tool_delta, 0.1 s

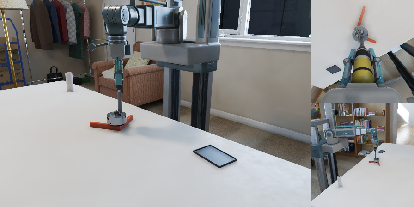R -138 210 940, 0 100 0, -11 0 99, 35. Base. Camera 405, 0 31 95, 100 0 0

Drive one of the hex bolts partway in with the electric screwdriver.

R501500506500500500485
